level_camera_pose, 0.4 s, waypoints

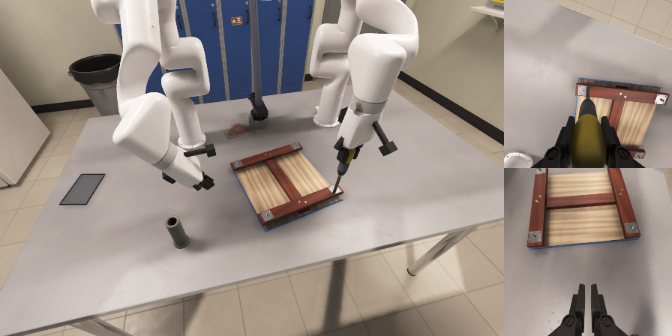R -154 531 473, 51 84 17, 31 1 -95, 8. L 269 443 498, -1 100 0, -86 -1 -51, 34. Camera 658, -1 71 71, 100 2 0
R462633368551584517531501405008 L567611374499600500414499449034

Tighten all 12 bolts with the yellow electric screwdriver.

R462633368551584517531501405009 L567612375499600500414499449000
